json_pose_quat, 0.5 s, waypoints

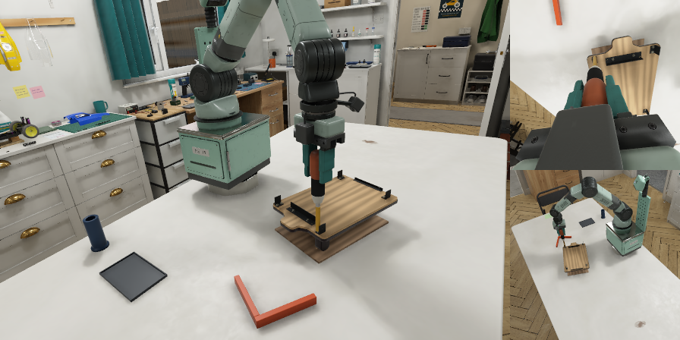R 457 -225 234, 0 1 -100, -94 34 1, 34. Camera 717 -763 517, -57 71 -41, 80 59 -8
{"arm": {"position": [0.457, -0.225, 0.234], "rotation": [0.000, -0.572, 0.820, 0.003], "gripper": 0.034}}

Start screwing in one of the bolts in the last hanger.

{"arm": {"position": [0.457, -0.224, 0.240], "rotation": [0.000, -0.572, 0.820, 0.000], "gripper": 0.024}}
